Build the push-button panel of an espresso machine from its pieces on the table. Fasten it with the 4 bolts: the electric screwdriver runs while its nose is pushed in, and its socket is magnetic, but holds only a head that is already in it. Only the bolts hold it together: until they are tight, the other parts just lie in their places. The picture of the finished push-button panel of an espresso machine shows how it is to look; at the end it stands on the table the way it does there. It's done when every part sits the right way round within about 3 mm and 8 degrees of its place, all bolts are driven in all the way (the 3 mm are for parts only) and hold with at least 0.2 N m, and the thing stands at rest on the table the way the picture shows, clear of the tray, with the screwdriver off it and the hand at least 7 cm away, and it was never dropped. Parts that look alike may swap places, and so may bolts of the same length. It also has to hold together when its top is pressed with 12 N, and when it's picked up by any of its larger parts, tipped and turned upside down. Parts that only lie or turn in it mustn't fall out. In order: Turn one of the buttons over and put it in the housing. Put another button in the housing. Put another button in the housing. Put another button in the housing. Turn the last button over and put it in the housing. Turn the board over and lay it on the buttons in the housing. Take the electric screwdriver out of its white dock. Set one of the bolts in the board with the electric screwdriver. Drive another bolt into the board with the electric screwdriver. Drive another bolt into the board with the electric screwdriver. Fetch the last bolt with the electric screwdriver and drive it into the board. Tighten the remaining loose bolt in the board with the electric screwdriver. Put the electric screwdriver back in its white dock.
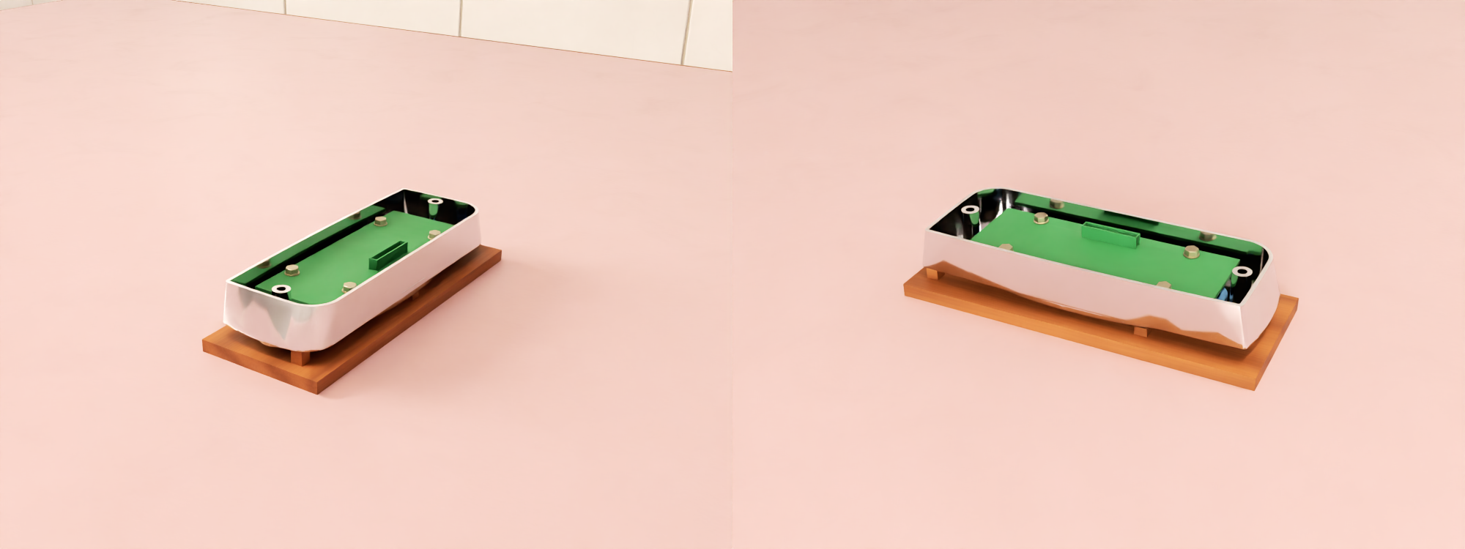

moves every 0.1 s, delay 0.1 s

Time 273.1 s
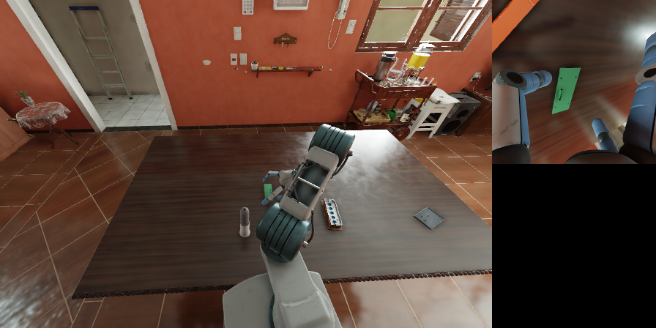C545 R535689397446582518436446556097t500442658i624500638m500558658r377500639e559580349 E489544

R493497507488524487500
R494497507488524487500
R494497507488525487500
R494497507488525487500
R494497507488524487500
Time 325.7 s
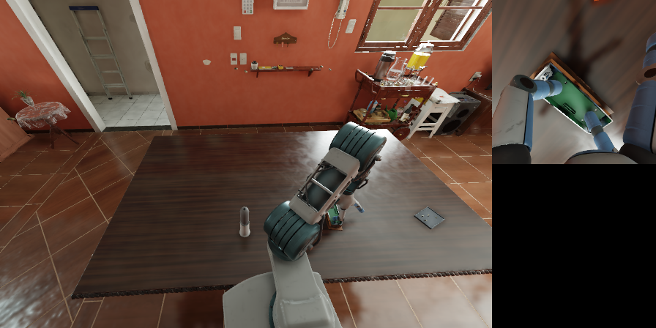C545 R604693367501600500508500600056t500463657i624500638m500538657r376500638e568572338 E489544

hold
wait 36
R500502499
R500503498
hold
hold
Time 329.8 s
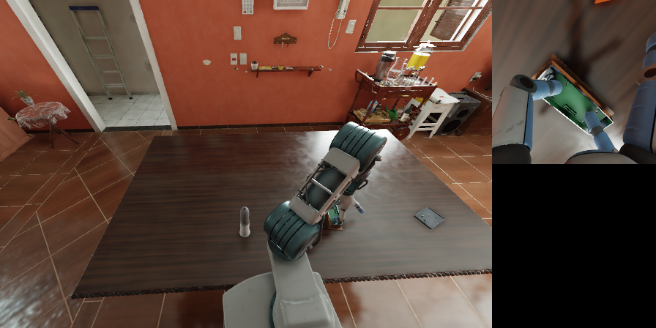C545 R604693367501600500507500600056t500462657i624500638m500538657r376500638e568572338 E489544

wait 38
R499503500
R499504498
R499505498
hold
hold
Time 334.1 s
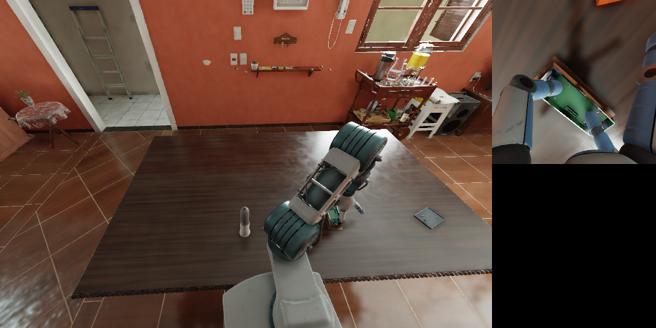C545 R604693366501600500508500600056t500462657i624500638m500538657r376500638e568572338 E489544

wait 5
R500500500t500487500m500513500
R501493501t500478500m500523500
R506485506t500481500
R514479512t500485500m500512500
R517479516t500494500
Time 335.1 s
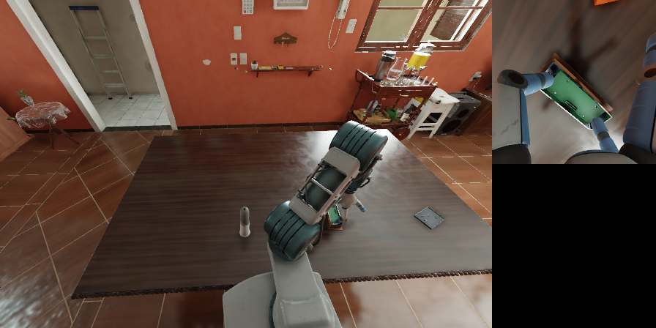C545 R606689367501600500508500600095t500443657i624500638m500557657r376500638e567571337 E489544

R515485515t500499500
R509491511t500501500
R504496505
hold
hold
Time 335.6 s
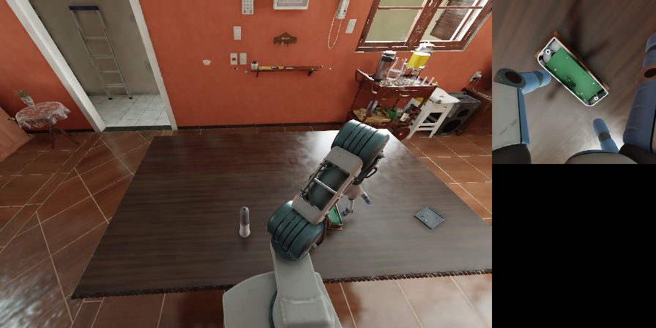C545 R611683373501600500507500600099t500441657i624500638m500559658r376500638e569571338 E489544

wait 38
Rt500501500m500499500
R498505497t500512500m500488500
R495513492501500500500
R494519489t500512500m500488500
R495519491t500512500m500488500
R497516494t500512500m500488500
